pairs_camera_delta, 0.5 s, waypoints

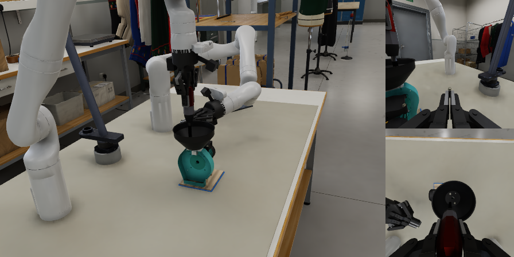R -14 -94 996, 6 92 39, -40 39 -83, 30. L -19 -24 1197, -81 37 -45, -57 -29 77, 2. Camera 605, -6 -92 -39

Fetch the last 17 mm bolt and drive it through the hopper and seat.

R: position x=+1 y=-1 z=-1 rotation rx=+0.2 ry=+0.2 rz=+0.2 grip=-30 | L: position x=+0 y=+0 z=+0 grip=-2
